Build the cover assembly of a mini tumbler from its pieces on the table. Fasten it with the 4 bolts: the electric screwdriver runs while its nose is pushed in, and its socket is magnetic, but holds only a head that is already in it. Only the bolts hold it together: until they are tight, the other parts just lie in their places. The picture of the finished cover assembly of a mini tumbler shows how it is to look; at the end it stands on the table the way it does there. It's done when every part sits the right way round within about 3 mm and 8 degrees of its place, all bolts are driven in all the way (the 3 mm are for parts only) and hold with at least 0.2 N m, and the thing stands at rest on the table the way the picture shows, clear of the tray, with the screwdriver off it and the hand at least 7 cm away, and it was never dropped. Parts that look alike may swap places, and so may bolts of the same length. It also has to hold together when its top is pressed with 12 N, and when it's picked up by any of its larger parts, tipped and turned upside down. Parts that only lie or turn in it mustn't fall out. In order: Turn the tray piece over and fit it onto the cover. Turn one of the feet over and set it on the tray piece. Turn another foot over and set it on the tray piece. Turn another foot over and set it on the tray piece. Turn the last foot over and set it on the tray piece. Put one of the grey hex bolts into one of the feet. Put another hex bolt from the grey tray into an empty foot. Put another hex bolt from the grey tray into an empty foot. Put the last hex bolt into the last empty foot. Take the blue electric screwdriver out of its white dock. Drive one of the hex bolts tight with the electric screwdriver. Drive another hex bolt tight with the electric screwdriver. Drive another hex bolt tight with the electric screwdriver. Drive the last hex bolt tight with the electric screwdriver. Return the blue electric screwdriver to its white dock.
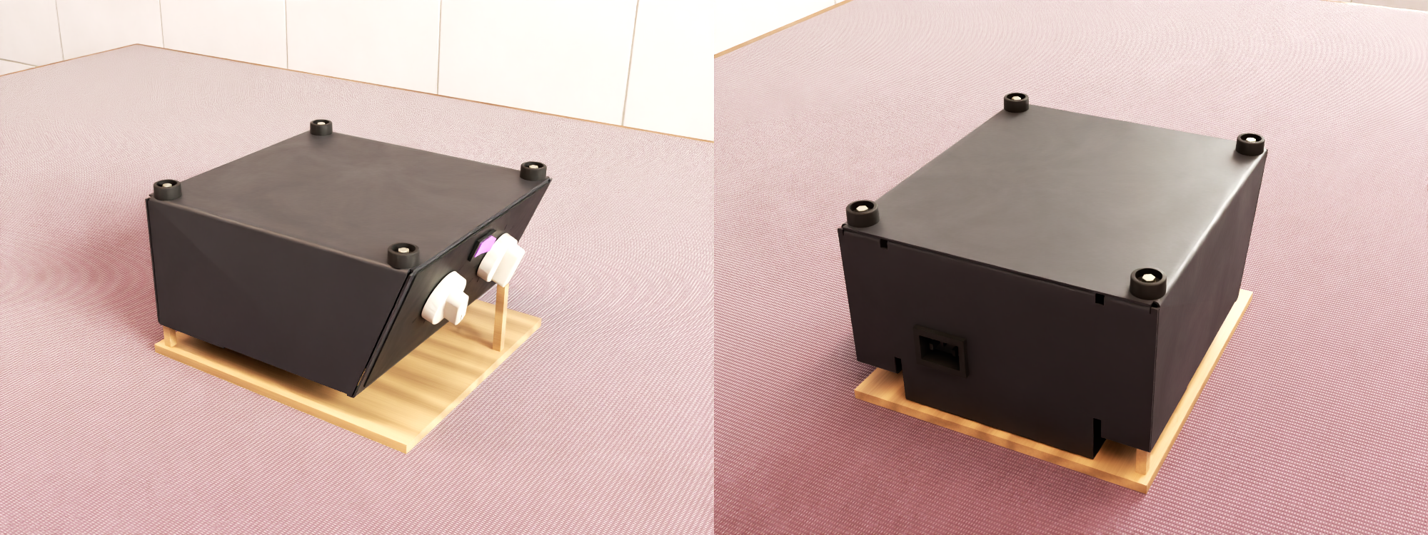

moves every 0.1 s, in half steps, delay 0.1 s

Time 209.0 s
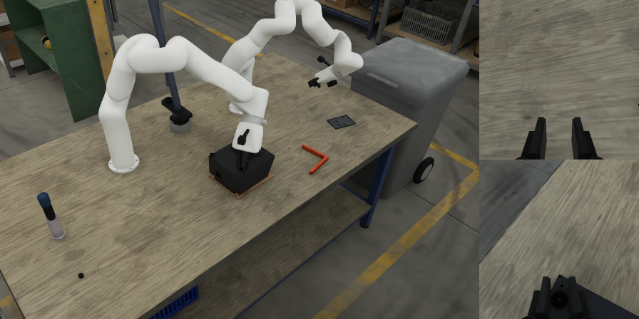C541 R502758537479577439406500533016e419665583 L598776724444570545576521561025e548673669

L551530590511498472500
L547526582509498473500
L539522566506500478500
L529516546504500482500
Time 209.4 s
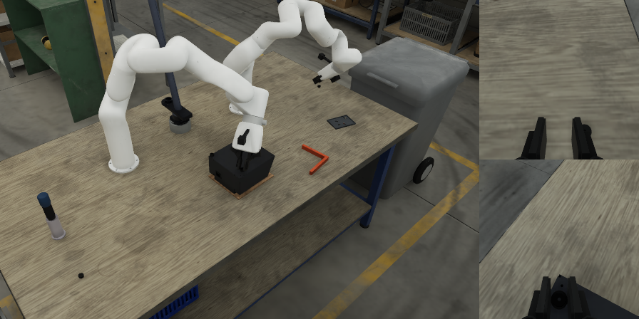C541 R502758537479577439406500533016e419665583 L606782740455575549577504564025e554677671

L519512532503500489500
L511508511
L505504503
hold
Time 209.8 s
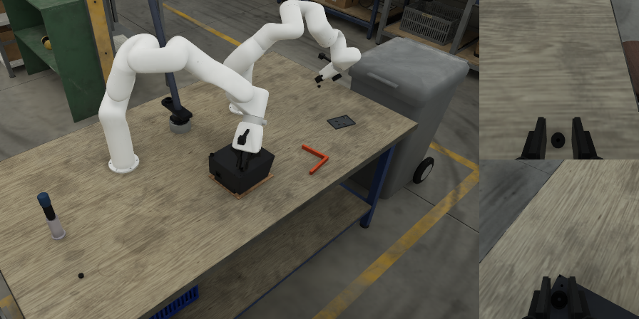C541 R502758537479577439406500533016e419665583 L609783745459576550577500564025e556678672

hold
hold
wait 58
R499502498 L499504498
R496506493 L499512498
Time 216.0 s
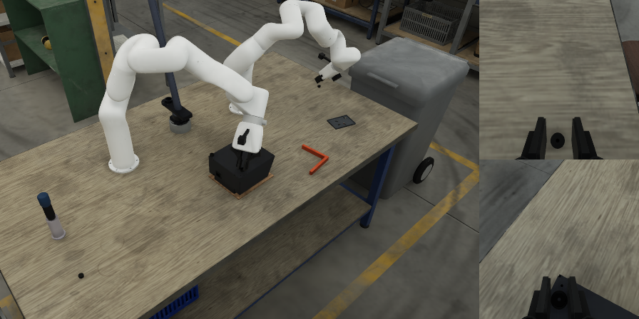C541 R502758537479577439406500533016e419665583 L609783745459576550577499564025e555678672

R491512488 L499524496
R488516485 L501530498
R491516488 L503526497
R496512493 L504516499
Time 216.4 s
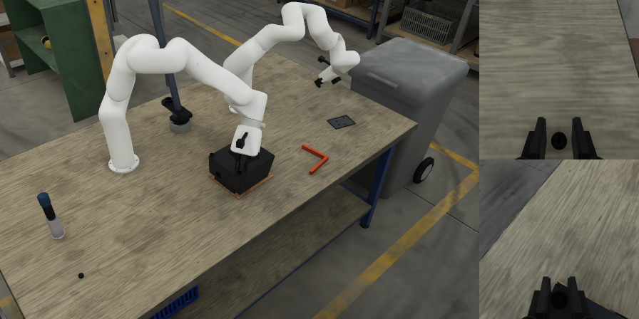C541 R501760535479576439406500533016e419665582 L609789744459576550577500564025e558680671

R499510498 L500510500
R502508499
hold
hold
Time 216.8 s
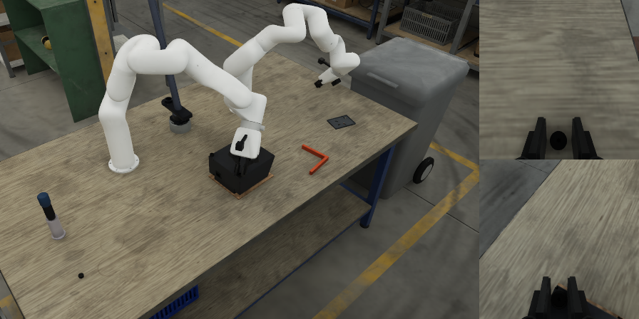C541 R501762534479576439406500533016e419666582 L609790744459576550577500564025e558681671

R500502500500500500515 L500500500500500500487
R500502500500500500507
hold
hold
hold
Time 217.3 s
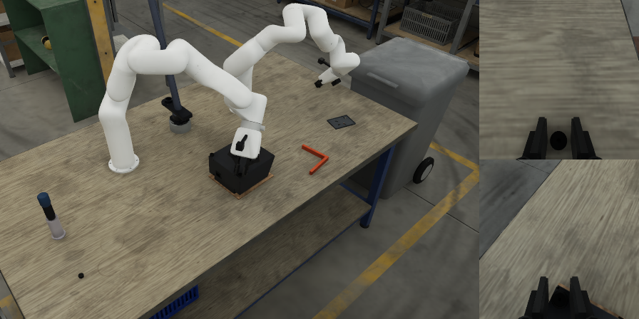C541 R501762534479576439406500533023e420666582 L609790744459576550577500564016e558681671

L500500500500500500494
hold
L500500500500500500494
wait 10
R500502500
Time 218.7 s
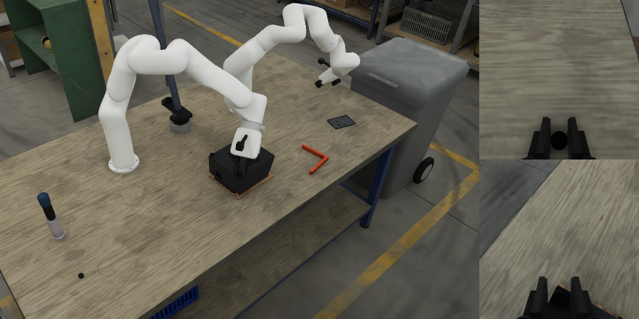C541 R501762534479576439406500533023e420666582 L609790744459576550577500564016e558681671

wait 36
R500500500 L500498500
R498494501 L499492498
R501484502501500498500 L496482495
R504470507506500490500 L490474486499500502500
R509462518516502481500 L480468472496500509500
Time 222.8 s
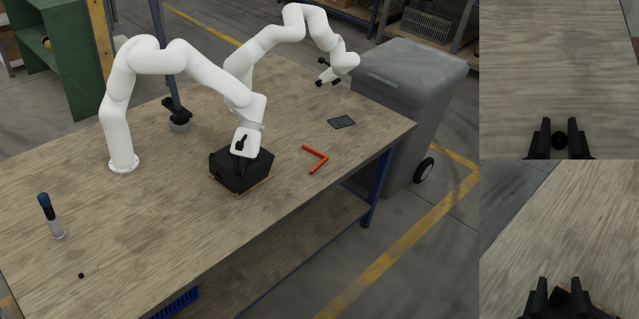C541 R501760535479577440406501533023e417664582 L609788743459576550577500564016e556679671

R513460534527506470500 L472466450496502516500
R518460549536510459504 L465466431495504520500
R521462561545512451500 L453470418492504523500
R523462568554514446500 L445470413490502525500
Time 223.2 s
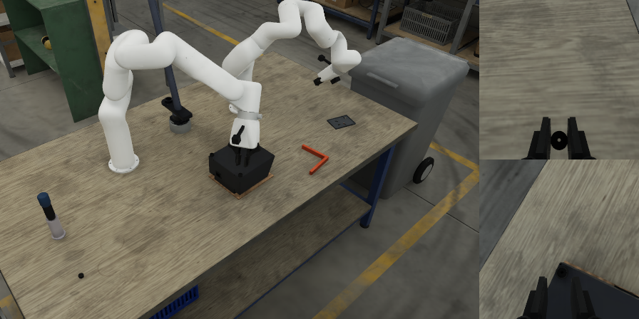C541 R503752542495590457409514539023e405658580 L603781732452574548578510562016e550674668

R524462572558514447500 L443472414490502525500e470478498
R520462573561516450500 L445472411491502527500
R518460574564516454500 L445470413490500525500
R517460570565514457500 L450470414488500526500
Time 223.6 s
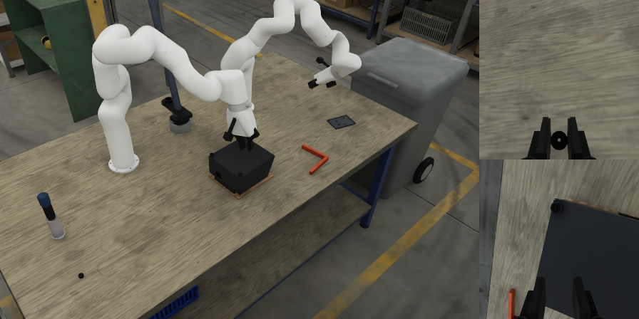C541 R508743559529596500423523559027e391655580 L591774712440567544576529559016e544670667

R519458576568514459500 L450468416486500526500
R517458570565512466503 L455470419488502526500
R518462568562510471500 L455470417488500524500
R517468553553508475500 L450470414486500525500
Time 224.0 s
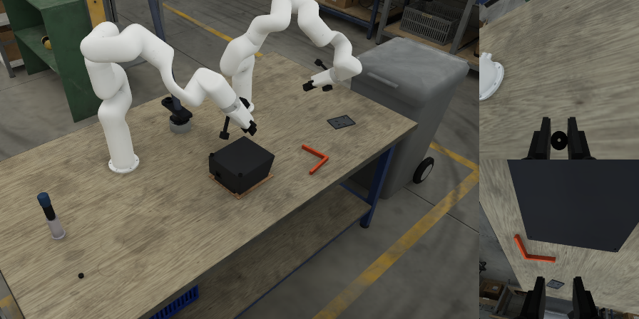C541 R510736572549581533432512572027e385654581 L583769697431561539571544555016e540668666

R513476540540504481500 L447468411486498525500
R508486523524502489495 L447468411486498525500
R505494511511500495500 L446470409486498525500
L447472411484498523500
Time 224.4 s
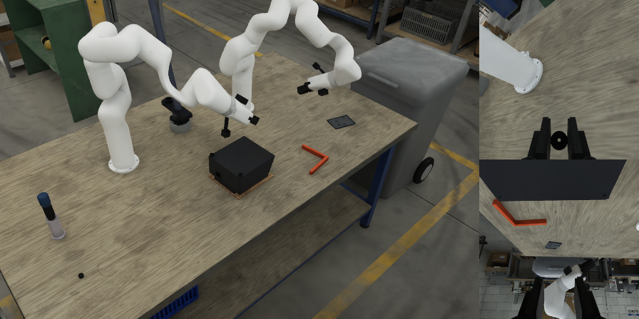C541 R512732579558565549435500576025e385654581 L571762677421552533561562549016e537667665

L449474412484498523500
L451472412484498523500
L449468410484496523500
L446468415485496523500
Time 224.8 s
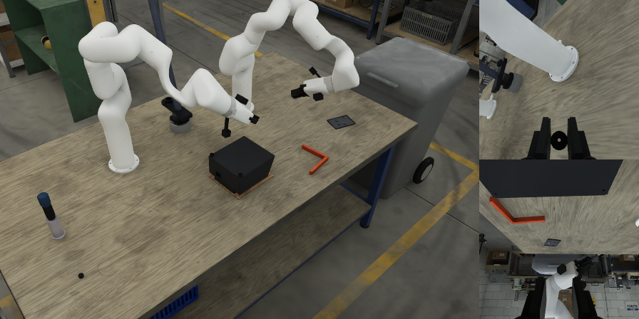C541 R512732579558565550435501576026e385654580 L562757661415544528552575542016e536667663

L445466411483494521500
L444468408483496521500
L448466408483494521500
L451468412483494521500
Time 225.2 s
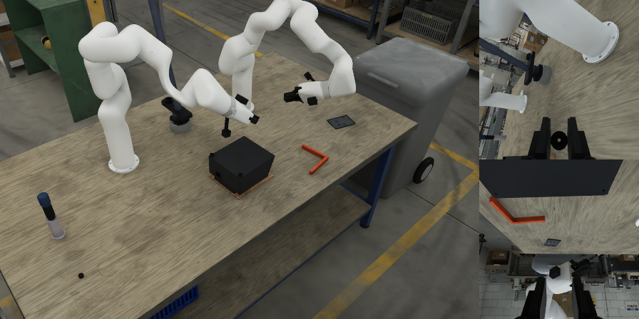C541 R512732579558565550435501576026e385654580 L552750643409534521540585533016e534667660

L449468412481492522500
L448470415481494522500
L449470412483492521500
L455470411482492519500
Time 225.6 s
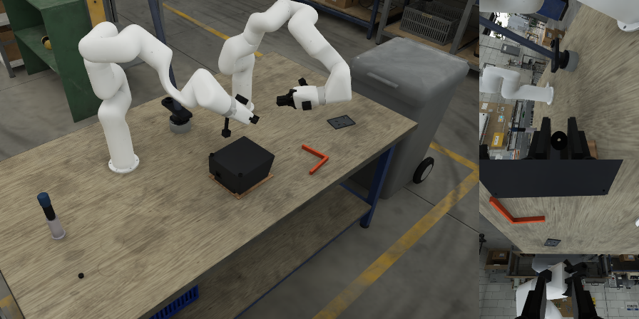C541 R512732579558565550435501576026e385654580 L542743625404523514526594523016e533668658

L456470408482490517500
L455472411480490518500
L455474411482490519500
L454476415482490519500
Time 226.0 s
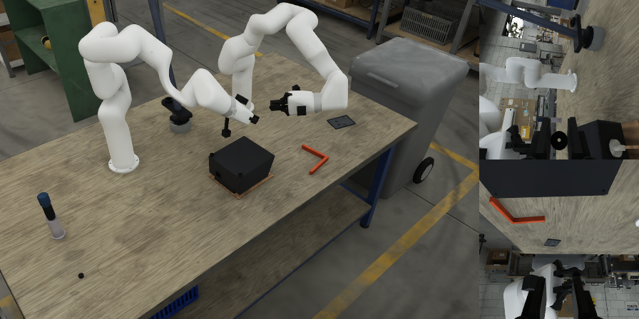C541 R512732579558565550435501576026e385654580 L533737606401513507514598511016e533670654

L454476423484490517500
L462478436485490512500
L473484454490492509500
L486492471495494505500
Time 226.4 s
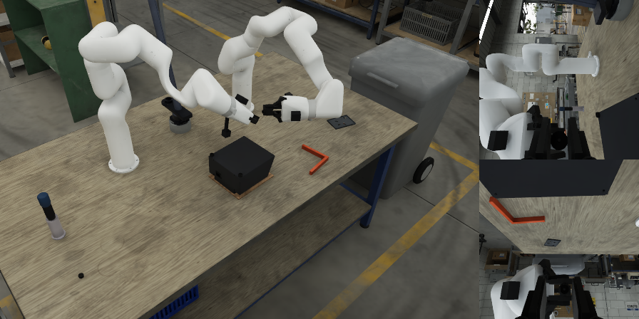C541 R512732579558565550435501576026e385654580 L525732592400503501503600500016e532671652

hold
L496500495
hold
hold
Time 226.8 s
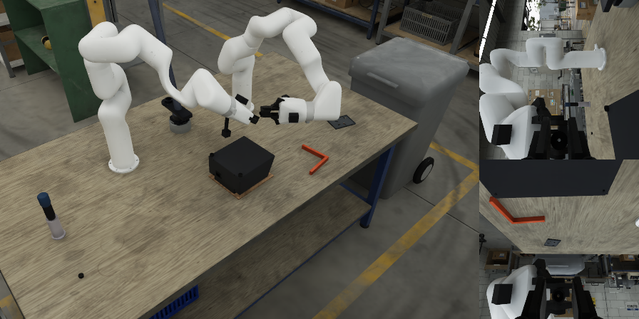C541 R512732579558565550435501576026e385654580 L524732589400502499502600499016e532671652

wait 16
R501500502
R505500505
R511502509
R518504514
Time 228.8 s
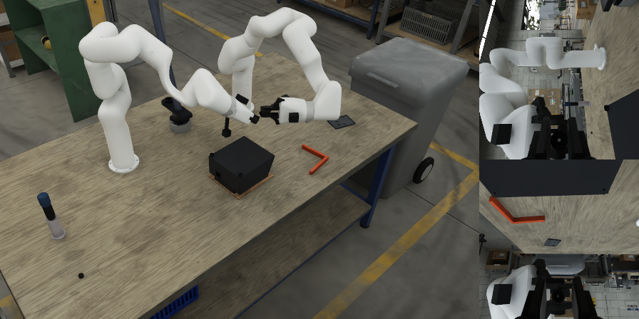C541 R513732580558565550435501576026e386654581 L524732589400502499502600499016e532671652

R521504515
R519502516
R515502510
R510502506
